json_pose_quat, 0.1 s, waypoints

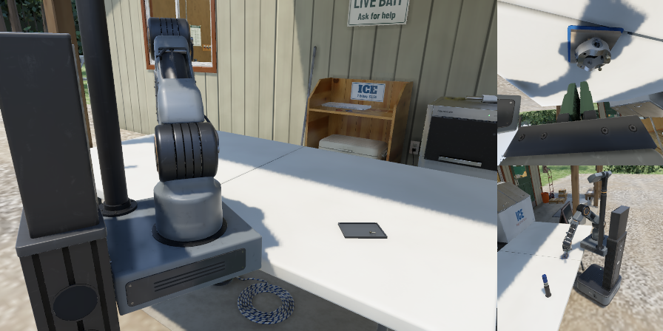R 232 356 75, 43 -37 -82, 65 76 0, 6. Base. Camera -137 -617 475, 46 83 -32, 88 -48 0
{"arm": {"position": [0.232, 0.356, 0.075], "rotation": [0.278, 0.329, 0.896, -0.104], "gripper": 0.006}, "base": [0.000, 0.000, 0.000]}

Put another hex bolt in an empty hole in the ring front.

{"arm": {"position": [0.218, 0.370, 0.068], "rotation": [0.320, 0.201, 0.923, -0.072], "gripper": 0.000}, "base": [0.000, 0.000, 0.001]}
